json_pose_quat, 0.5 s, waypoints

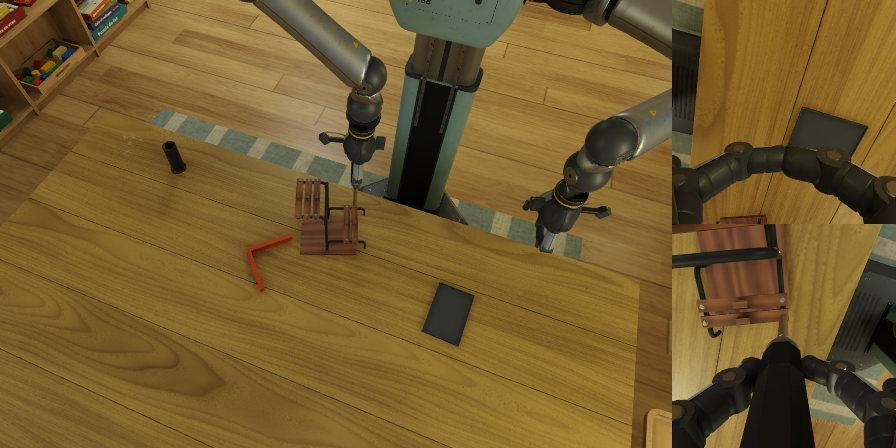R 400 -101 213, 2 -4 -100, -94 -35 -1, 21, tips 0 -21 144, 23 78 145, 0 17 145, -23 77 145. L 455 344 261, -1 0 -100, 98 19 -1, 0, tips 0 7 128, 23 -88 141, 0 -4 130, -23 -80 144. Base. Camera 1106 123 1143, -50 -20 -85, -37 93 0
{"right": {"position": [0.400, -0.101, 0.213], "rotation": [0.009, 0.821, -0.571, 0.019], "gripper": 0.021, "thumb": [0.000, -0.021, 0.144], "index": [0.023, 0.078, 0.145], "middle": [0.000, 0.017, 0.145], "ring": [-0.023, 0.077, 0.145]}, "left": {"position": [0.455, 0.344, 0.261], "rotation": [0.001, -0.638, -0.770, 0.003], "gripper": 0.000, "thumb": [0.000, 0.007, 0.128], "index": [0.023, -0.088, 0.141], "middle": [0.000, -0.004, 0.130], "ring": [-0.023, -0.080, 0.144]}, "base": [0.000, 0.000, 0.000]}

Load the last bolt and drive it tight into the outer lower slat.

{"right": {"position": [0.400, -0.100, 0.211], "rotation": [0.009, 0.820, -0.571, 0.019], "gripper": 0.006, "thumb": [0.000, -0.001, 0.136], "middle": [0.000, -0.012, 0.129]}, "left": {"thumb": [0.000, 0.005, 0.127], "index": [0.023, -0.091, 0.138], "middle": [0.000, -0.001, 0.127], "ring": [-0.023, -0.081, 0.144]}}
